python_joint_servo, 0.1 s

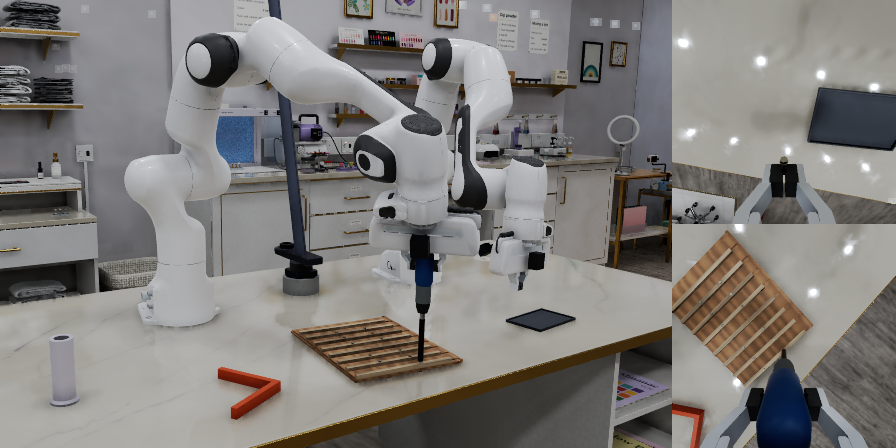R joints 11 23 11 105 17 60 -118, 615 -92 214, -23 26 -94, 76 65 -1, 34. L joints -9 15 20 139 -5 26 27, 541 249 109, 0 -5 -100, -21 98 -5, 2. Camera 1574 -923 509, -82 54 -17, 55 84 1
right.servo_j([0.186, 0.404, 0.199, 1.836, 0.291, 1.046, -2.064])
right.gripper.move(0.034)
left.servo_j([-0.155, 0.261, 0.355, 2.431, -0.089, 0.453, 0.475])
left.gripper.move(0.002)

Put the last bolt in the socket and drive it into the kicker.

right.servo_j([0.186, 0.405, 0.199, 1.843, 0.293, 1.036, -2.067])
right.gripper.move(0.000)
left.servo_j([-0.141, 0.212, 0.429, 2.441, 0.041, 0.481, 0.511])
left.gripper.move(0.003)
